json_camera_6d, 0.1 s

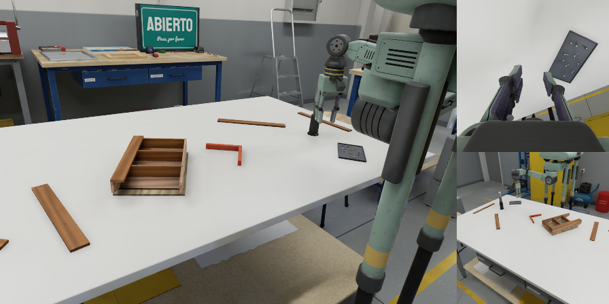R 351 -126 1140, -5 91 40, 100 2 9, 39. Base. Camera 460, 5 -91 -40
{"arm": {"position": [0.351, -0.126, 1.140], "rotation": [-0.072, -0.404, 0.912, 0.996, 0.018, 0.086], "gripper": 0.039}, "base": [0.000, 0.000, 0.000]}

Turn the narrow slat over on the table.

{"arm": {"position": [0.351, -0.126, 1.140], "rotation": [-0.071, -0.404, 0.912, 0.996, 0.018, 0.086], "gripper": 0.039}, "base": [-0.002, -0.038, -0.002]}
